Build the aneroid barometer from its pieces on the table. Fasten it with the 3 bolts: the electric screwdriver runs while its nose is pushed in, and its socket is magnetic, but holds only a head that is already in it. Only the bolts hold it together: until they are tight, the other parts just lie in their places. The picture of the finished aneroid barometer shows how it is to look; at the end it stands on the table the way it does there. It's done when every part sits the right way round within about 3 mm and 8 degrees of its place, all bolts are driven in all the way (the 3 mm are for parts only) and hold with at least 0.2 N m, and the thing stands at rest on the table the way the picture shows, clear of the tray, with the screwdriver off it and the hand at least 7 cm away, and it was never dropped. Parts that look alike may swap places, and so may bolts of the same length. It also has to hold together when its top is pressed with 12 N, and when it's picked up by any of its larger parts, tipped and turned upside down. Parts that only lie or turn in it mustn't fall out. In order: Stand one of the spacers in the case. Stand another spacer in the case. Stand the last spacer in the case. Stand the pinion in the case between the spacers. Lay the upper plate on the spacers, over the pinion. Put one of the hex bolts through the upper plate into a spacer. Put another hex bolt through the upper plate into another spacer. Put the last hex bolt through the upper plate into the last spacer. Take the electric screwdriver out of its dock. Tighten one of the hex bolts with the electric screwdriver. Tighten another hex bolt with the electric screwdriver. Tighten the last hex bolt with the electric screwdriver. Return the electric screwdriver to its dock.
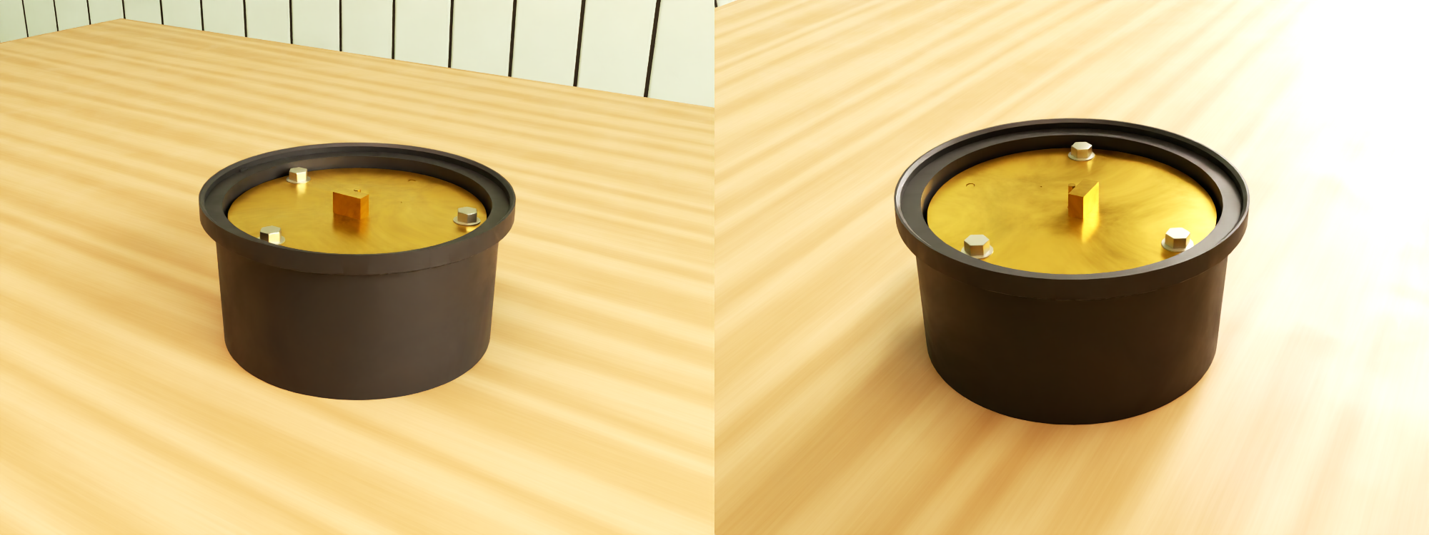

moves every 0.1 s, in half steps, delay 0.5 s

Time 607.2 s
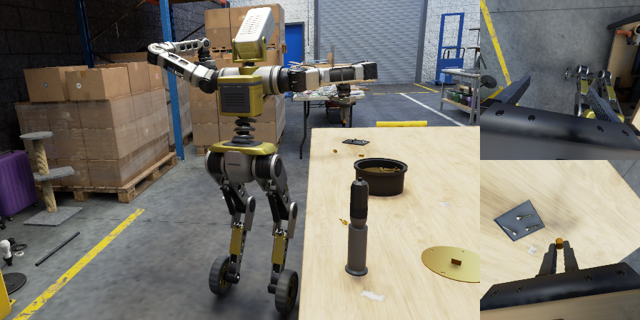C516 R635592720508599506448499585014e635527646 L452539754500600500589500455110e398495707

R525486465501564502500e499492475
R527486462501564502500 Le500500500
R527486462501562502500e497498474
R524488466501558502500
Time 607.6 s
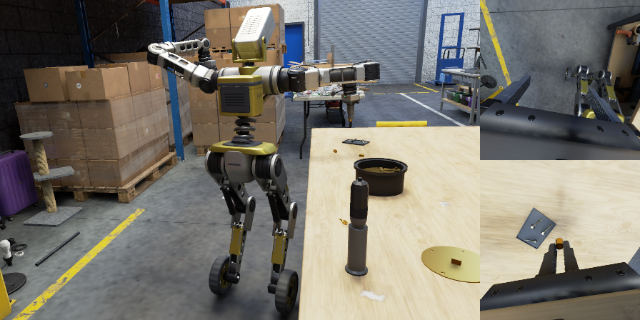C516 R641589712508600501492499600014e635527640 L452539754500600500589500455110e398495707

R519486472501552502500
R513492478501538502500
R510494486500524500500
R506496493500512500500
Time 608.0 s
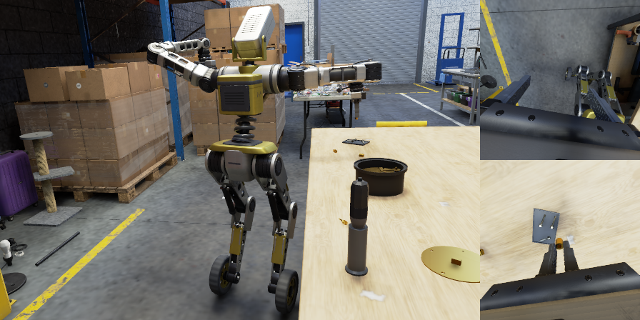C516 R646586705507600498538499592014e635526634 L452539754500600500589500455110e398494707

hold
R500500500
hold
hold
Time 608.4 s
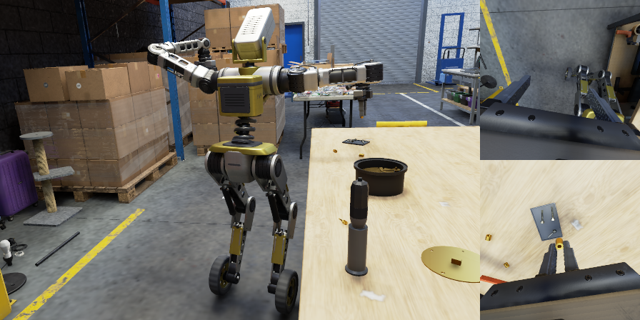C516 R651583698504600497569500572014e634526629 L452539754500600500589500455110e398495707

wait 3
B500500498
R502500493500502500500 L505500502500502500500 B500500491
R505500479500504500500 L514500508500504500500 B500500481
R510500464500508500500 L524500512500506500500 B500500471
R510500458500508500500 L530500512500508500500 B500500462
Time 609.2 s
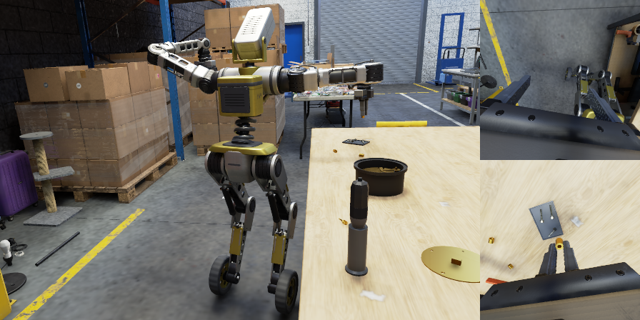C516 R651583697504600496573500568014e634526629 L452539754500600500589500455110e398495707

R507500457500508500500 L532500512500508500500 B500500454
R507500457500508500500 L529500510500508500500e523474515 B500500446
R504500460500508500500 L529500509500508500500 B500500439
R501500463500508500500 L528500507500508500500 B500500432
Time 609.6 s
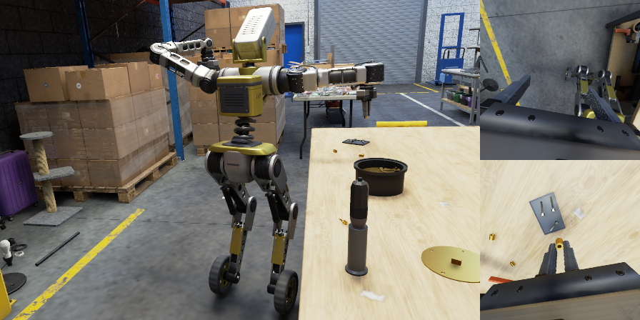C516 R653583689504600496577500564014e633527624 L457539757500600500586500450110e400494711

R500500466498506501500 L525500505501506497500e521482505 B500500427
R497500469498506501500 L522500502501506497500 B500500423
R495500476 L517500500 B500500420
R495500481500504500500 L515500499500504500500 B500500418
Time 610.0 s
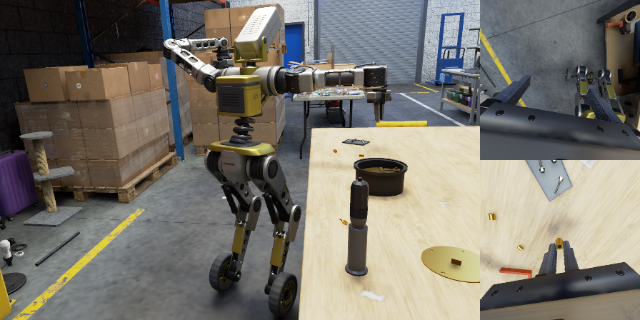C516 R658583658503600496588500547014e625528600 L479539764499600500574500433110e413490728

R497500486 L511500500 B500500417
R497500491500502500500 L506500500 B500500417
Le502492495 B500500418
R501500502 L498500501 B500500421
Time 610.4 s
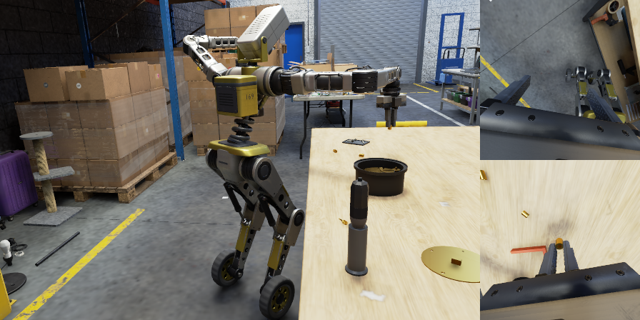C516 R653583618501600494598500522014e607529571 L509540767500600500554500416110e436486747

R505502507500498500500 L494500502 B500500425
R507500512 L491500503500498500500 B500500429
R510500515500496500500 L487500505500496500500 B500500434
R515500518500496500500 L484500508500496500500 B500500441
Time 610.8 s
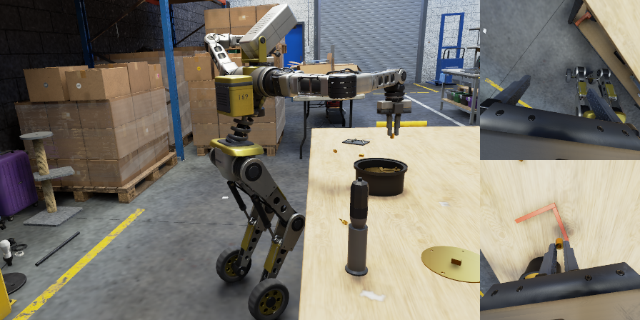C516 R639583581500600495600500496014e581530547 L539539762500600500531500405110e463484761

R518500521500494500500 L481500511500494500500 B500500449
R524498525500494500500 L478500515500492500500 B500500457
R528498528500492500500 L476500515500492500500 B500500465
R530500529500492500500 L476500515500494500500 B500500475
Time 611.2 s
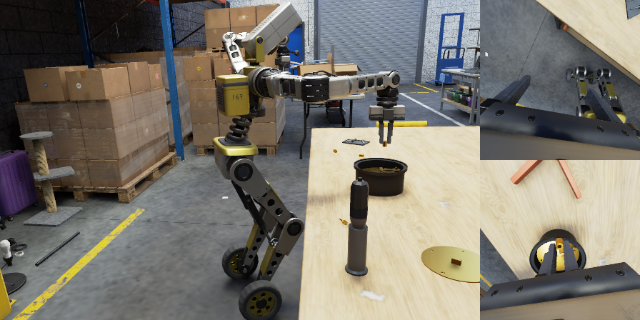C516 R621583555499600495597500475014e557530533 L560539753500600500510500400110e487484767

R531500531500492500500 L475500518500492500500e473528512 B500500484
R533500532500492500500 L472500521500492500500
R530500529500492500500 L473500521500492500500
R524500525500494500500 L478500515500494500500
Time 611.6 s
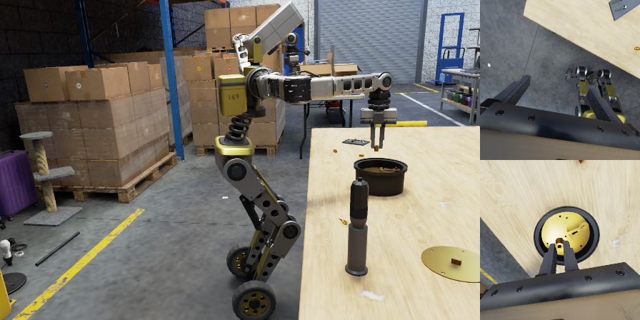C516 R610583543498600495594500465014e542529528 L570539747500600500500500400110e501486770

R514500516499496498500 L486500507500496500500
R507498506 Le498508505
R503498501 L498500501
R503500501
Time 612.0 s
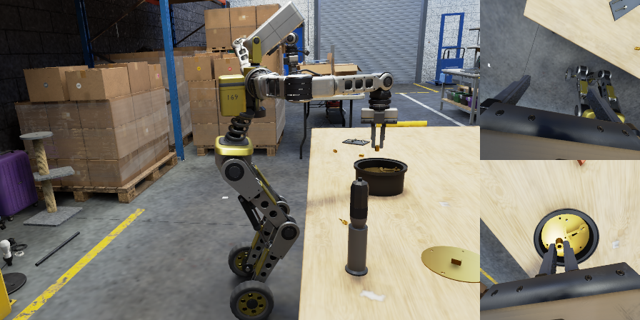C516 R612583546498600495595500467014e543528528 L568539748500600500502500400110e502492772

hold
L500500500
hold
hold
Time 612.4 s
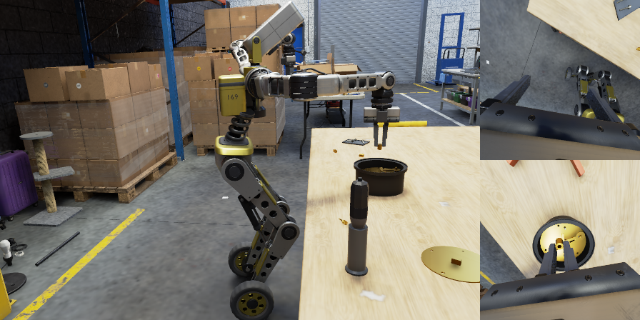C516 R615583549499600495595499470014e547527529 L566539750500600500504500400110e498494773

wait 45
R500510500498500501500
R500524500496500501500
R500544500492500503500
R500558500491500503500
R501554502490500502500
R501540502494500500500
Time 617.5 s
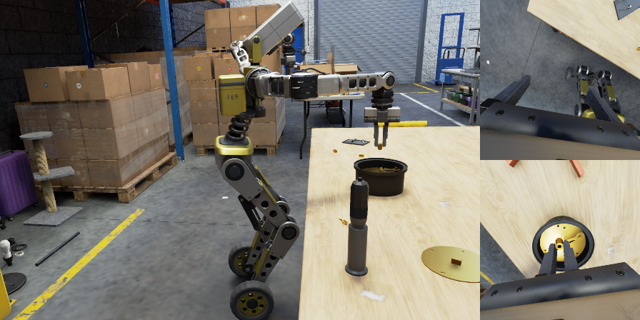C516 R615583549499600494595499470014e547527529 L566539750500600500504500400110e498495773

R500522500496500501500
hold
hold
hold
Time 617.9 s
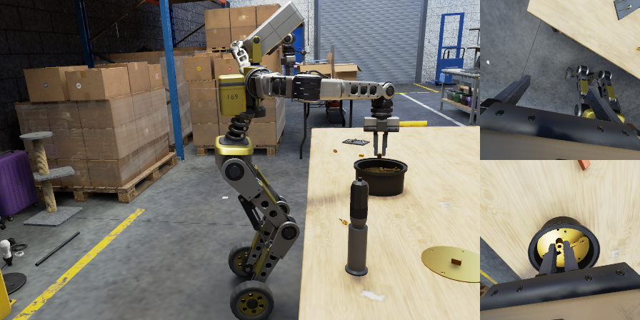C516 R615593549497599489595500470014e549528530 L566539750500600500504500400110e498495773

hold
hold
hold
hold
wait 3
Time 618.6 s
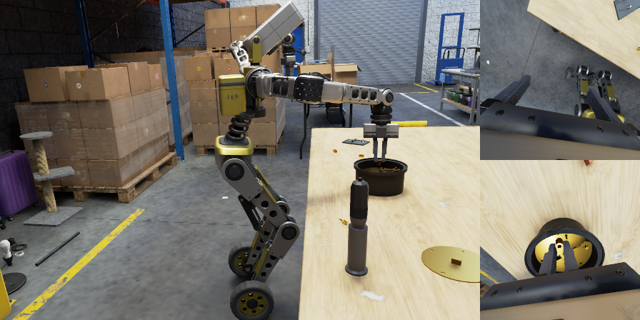C516 R615597549496599486595499470014e551530531 L566539750500600500504500400110e498495773

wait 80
R501506504
R503518509501498502500
R503526514499498503500
R502518510
hold
R500500500
hold
hold
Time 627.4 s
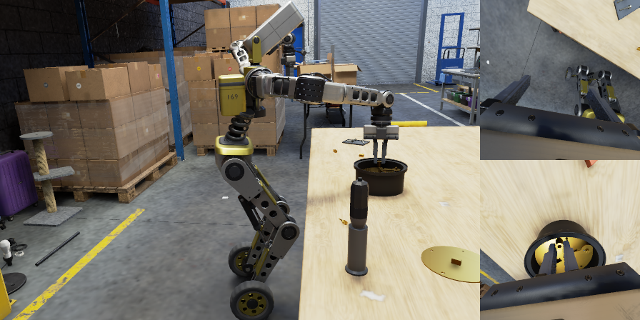C516 R616599550496599487596500470014e552530531 L566539750500600500504500400110e498495773

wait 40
R500500500502500499500
hold
R500500500502500499500
hold
hold
hold
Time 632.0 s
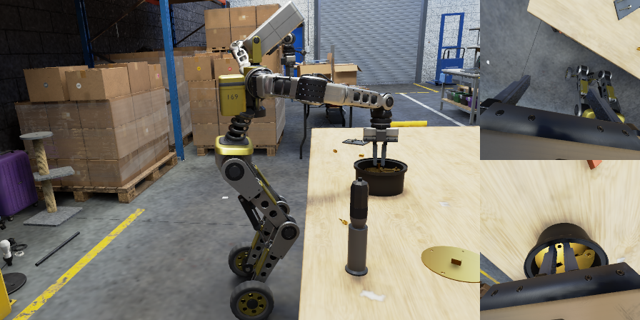C516 R616601551495599486596500471014e553531532 L566539750500600500504500400110e498495773

hold
hold
hold
hold
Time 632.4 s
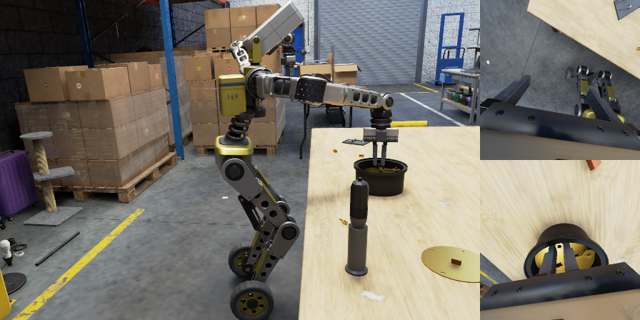C516 R616601551496599487596500471014e553531532 L566539750500600500504500400110e498495773

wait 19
R500500500500500500514
R500500500500500500504
R500496500500500500496
R500486500
R499470498500500500496
R498456494
R497452491
R497458492
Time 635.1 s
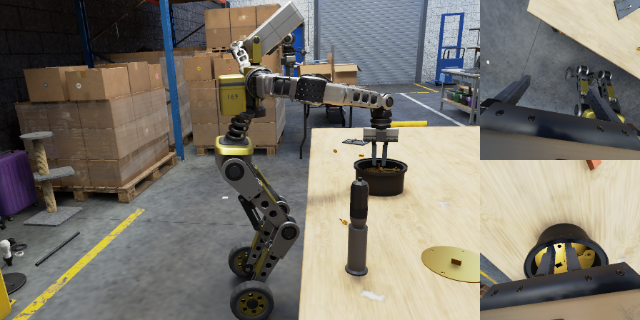C516 R616601551496599487596500471018e553531532 L566539750500600500504500400110e498495773

R496472495
R499488496
R499498498500500500503
hold
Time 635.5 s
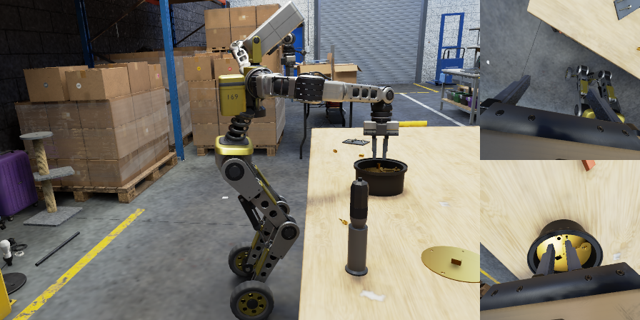C516 R616594550496599487596500471021e552529531 L566539750500600500504500400110e498495773

R500500500500500500496
hold
hold
hold
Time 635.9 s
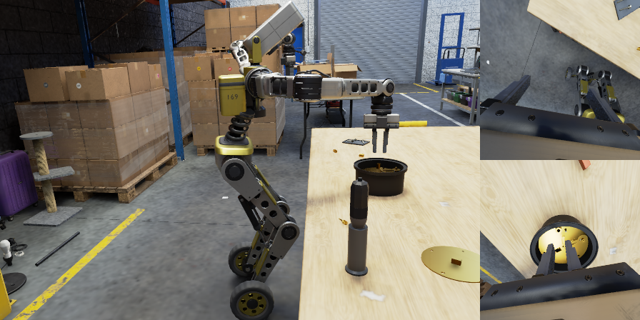C516 R615589549496599487596500471022e550528531 L566539750500600500504500400110e498495773

hold
hold
R500500500500500500503
hold
R500500500500500500496
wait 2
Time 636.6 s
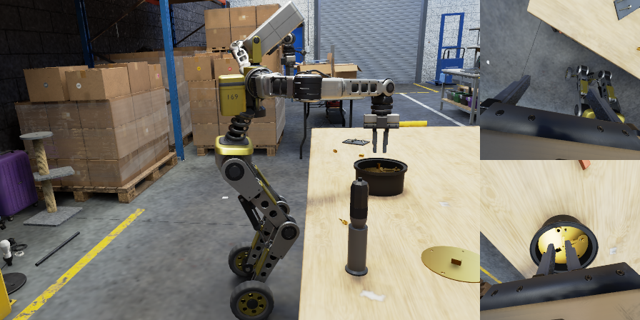C516 R615589549496599487596500471020e550528531 L566539750500600500504500400110e498495773

hold
hold
hold
hold
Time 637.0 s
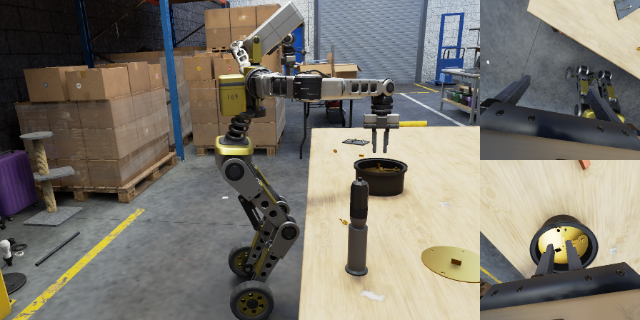C516 R615589549496599487596500471018e550528531 L566539750500600500504500400110e498495773

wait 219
R501488502
R500476506498498501500
R502476529492490501500
R504486556486480503504
R504502580481472505500
R502518593478466504497
R502524597475464503500
R504524597475464501500
